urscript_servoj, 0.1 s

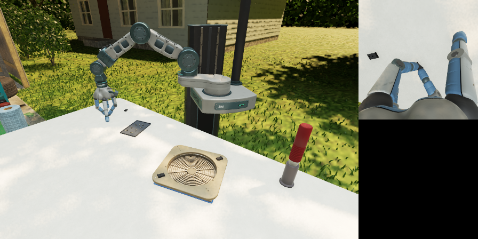R joints 118 -20 53 78 0 48 -15, -80 -612 37, 0 0 -100, 13 -99 0, 5, tips 0 -12 156, 109 0 151, 0 12 157, -98 0 156. Torso joints 583. Base. Camera 999 -387 523, -87 17 -47, 19 98 0
servoj([2.0541, -0.3530, 0.9311, 1.3678, 0.0029, 0.8415, -0.2666])
rq_move(247)
set_thumb([0.000, -0.012, 0.156])
set_index([0.109, 0.000, 0.151])
set_middle([0.000, 0.012, 0.157])
set_ring([-0.098, 0.000, 0.156])
set_torso([0.583])
set_base([0.000, 0.000, 0.0000])

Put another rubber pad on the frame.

servoj([2.0575, -0.3645, 0.9082, 1.3942, 0.0029, 0.8379, -0.2803])
rq_move(255)
set_thumb([0.000, -0.003, 0.151])
set_index([0.109, 0.000, 0.150])
set_middle([0.000, -0.006, 0.146])
set_base([0.000, 0.000, -0.0002])
